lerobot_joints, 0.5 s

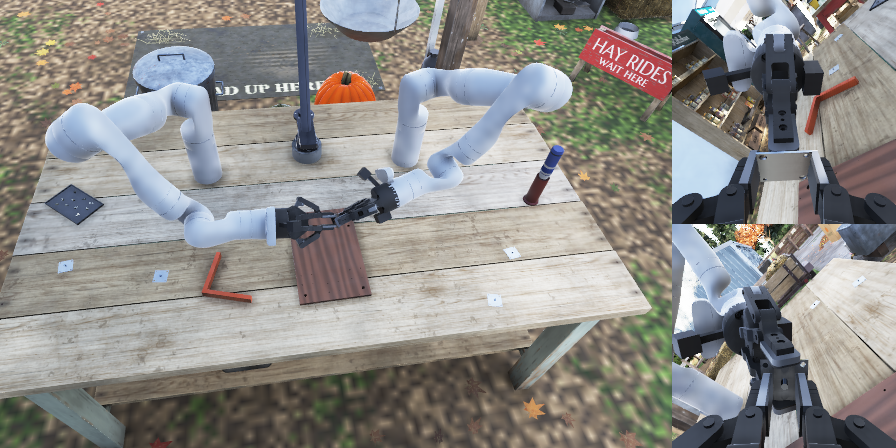R joints -23 64 -40 113 -73 48 118, 442 2 936, -6 99 -15, 71 -6 -70, 18. L joints -23 60 -29 135 -109 59 64, 436 45 934, 30 -94 -16, -70 -10 -70, 36. Camera 1171 -114 1844, -61 12 -78, 15 99 3
{"right_j1.pos": -23.2, "right_j2.pos": 64.2, "right_j3.pos": -40.3, "right_j4.pos": 113.5, "right_j5.pos": -72.7, "right_j6.pos": 48.0, "right_j7.pos": 117.5, "right_grip.pos": 21, "left_j1.pos": -23.4, "left_j2.pos": 59.8, "left_j3.pos": -29.4, "left_j4.pos": 135.4, "left_j5.pos": -109.0, "left_j6.pos": 59.1, "left_j7.pos": 63.9, "left_grip.pos": 42}

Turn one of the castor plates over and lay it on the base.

{"right_j1.pos": -23.0, "right_j2.pos": 64.4, "right_j3.pos": -40.4, "right_j4.pos": 113.4, "right_j5.pos": -72.8, "right_j6.pos": 47.9, "right_j7.pos": 117.6, "right_grip.pos": 0, "left_j1.pos": -23.4, "left_j2.pos": 59.8, "left_j3.pos": -29.4, "left_j4.pos": 135.4, "left_j5.pos": -109.0, "left_j6.pos": 59.1, "left_j7.pos": 63.9, "left_grip.pos": 30}
